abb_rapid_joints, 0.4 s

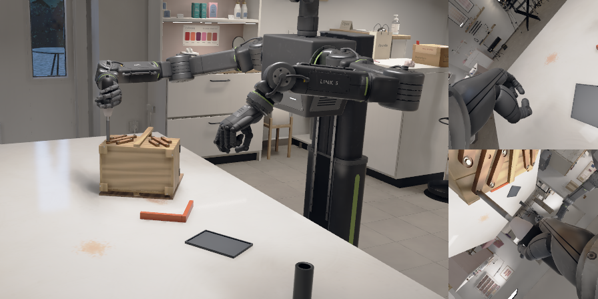R joints 69 46 -66 65 -36 61 10, 658 -185 291, 78 59 -21, -62 76 -19, 0, tips 13 40 101, 16 47 104, 5 27 96, -11 39 103, -24 40 91. L joints 83 81 -79 106 80 -58 18, 519 383 272, 0 0 -100, -98 17 0, 4, tips 14 -28 90, 15 -51 92, 5 -37 62, -8 -34 56, -18 -33 50. Torso joints 731. Base. Camera 1152 1484 622, -47 -84 -26, -88 48 4
T_ROB_R: MoveAbsJ [69.2,46.1,-66.0,65.4,-36.2,60.7,9.9], vmax, fine, tool0;
T_ROB_R: g_MoveTo 0.0;
T_ROB_R: Set_thumb [12.9,40.1,101.3];
T_ROB_R: Set_index [15.8,47.2,104.4];
T_ROB_R: Set_middle [4.6,27.4,96.3];
T_ROB_R: Set_ring [-10.5,39.1,102.6];
T_ROB_R: Set_little [-23.9,39.7,91.1];
T_ROB_L: MoveAbsJ [83.5,80.9,-79.3,106.1,79.5,-58.4,17.8], vmax, fine, tool0;
T_ROB_L: g_MoveTo 3.7;
T_ROB_L: Set_thumb [14.2,-27.6,90.2];
T_ROB_L: Set_index [15.0,-51.2,91.6];
T_ROB_L: Set_middle [5.1,-36.6,62.0];
T_ROB_L: Set_ring [-8.4,-34.0,55.6];
T_ROB_L: Set_little [-18.1,-32.8,50.1];
Set_torso [730.9];
Set_base [0.0,0.0,0.0];

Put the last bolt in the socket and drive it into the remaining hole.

T_ROB_R: MoveAbsJ [68.8,45.7,-66.1,64.7,-36.2,60.8,9.5], vmax, fine, tool0;
T_ROB_R: Set_thumb [12.3,57.4,92.5];
T_ROB_R: Set_index [16.8,33.2,98.4];
T_ROB_R: Set_middle [5.6,25.4,95.3];
T_ROB_R: Set_little [-23.3,38.3,90.7];
T_ROB_L: MoveAbsJ [83.5,80.7,-79.3,105.9,79.5,-58.5,17.8], vmax, fine, tool0;
T_ROB_L: g_MoveTo 3.5;
T_ROB_L: Set_thumb [14.3,-27.4,90.1];
T_ROB_L: Set_index [14.9,-51.6,91.6];
T_ROB_L: Set_middle [4.8,-36.1,61.8];
T_ROB_L: Set_little [-17.3,-32.3,50.2];
Set_base [0.0,-0.2,0.0];
